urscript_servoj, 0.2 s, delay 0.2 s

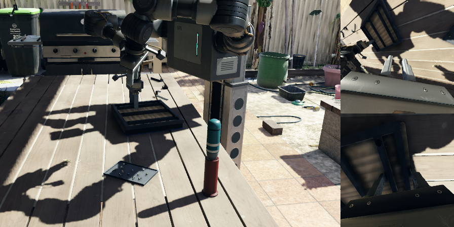R joints 97 15 -114 137 -70 -12 40, 337 -141 41, 0 0 -100, -20 -98 0, 68. L joints 115 43 -104 96 -69 43 99, 516 222 268, -15 -50 -85, 77 48 -42, 26. Torso joints 653. Base. Camera 1001 1228 543, -51 -79 -34, -85 53 2
servoj([1.6887, 0.2640, -1.9868, 2.3955, -1.2204, -0.2011, 0.6995]) # right
rq_move(98) # right
servoj([2.0076, 0.7514, -1.8107, 1.6759, -1.1997, 0.7492, 1.7303]) # left
rq_move(196) # left
set_torso([0.653])
set_base([0.000, 0.000, 0.0000])

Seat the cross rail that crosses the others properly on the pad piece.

servoj([1.6903, 0.2668, -1.9861, 2.3970, -1.2209, -0.1989, 0.6985]) # right
rq_move(156) # right
set_base([0.000, 0.000, -0.0004])
